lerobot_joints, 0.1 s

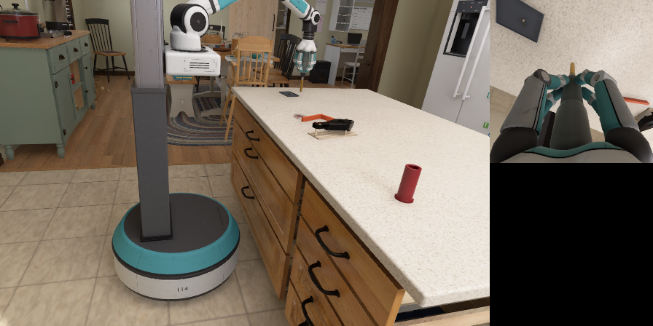R joints -25 54 59 1 66 134, 688 304 938, -1 1 -100, -33 -95 0, 24, tips 0 -19 145, 20 -6 146, 12 17 146, -11 17 146, -18 -5 145. Torso joints 680. Base. Camera -59 -1352 1184, 24 88 -41, 97 -24 6
{"j1.pos": -25.5, "j2.pos": 54.4, "j3.pos": 59.4, "j4.pos": 0.6, "j5.pos": 66.4, "j6.pos": 134.2, "grip.pos": 15, "thumb_x.pos": 0.0, "thumb_y.pos": -19.4, "thumb_z.pos": 145.4, "index_x.pos": 20.0, "index_y.pos": -5.7, "index_z.pos": 146.0, "middle_x.pos": 11.9, "middle_y.pos": 17.4, "middle_z.pos": 145.5, "ring_x.pos": -11.5, "ring_y.pos": 16.5, "ring_z.pos": 145.6, "little_x.pos": -18.2, "little_y.pos": -5.4, "little_z.pos": 145.3, "t1.pos": 679.7, "forward.pos": 0.0, "left.pos": 0.0, "turn_left.pos": 0.0}

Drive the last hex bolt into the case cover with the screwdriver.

{"j1.pos": -26.0, "j2.pos": 54.9, "j3.pos": 58.4, "j4.pos": 1.1, "j5.pos": 66.6, "j6.pos": 134.8, "grip.pos": 6, "thumb_x.pos": -2.0, "thumb_y.pos": 6.6, "thumb_z.pos": 128.4, "index_x.pos": -22.0, "index_y.pos": 10.1, "index_z.pos": 106.0, "middle_x.pos": -11.0, "middle_y.pos": -19.6, "middle_z.pos": 107.6, "ring_x.pos": 12.5, "ring_y.pos": -13.5, "ring_z.pos": 116.6, "little_x.pos": 19.8, "little_y.pos": 8.5, "little_z.pos": 113.2, "t1.pos": 679.9, "forward.pos": 0.0, "left.pos": 0.2, "turn_left.pos": 0.0}
